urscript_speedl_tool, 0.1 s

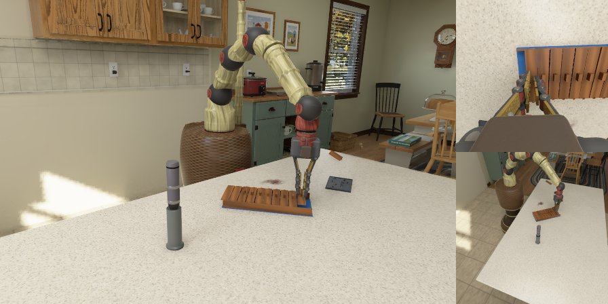R 260 410 1014, 0 100 0, -98 0 18, 7. Base. Camera 474, 0 27 96, 100 -2 0

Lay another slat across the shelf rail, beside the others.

speedl(in_tool([0.001, 0.000, 0.022, 0.00, 0.00, 0.00]), a=5)
rq_move(247)
set_base([0.000, 0.000, 0.00])
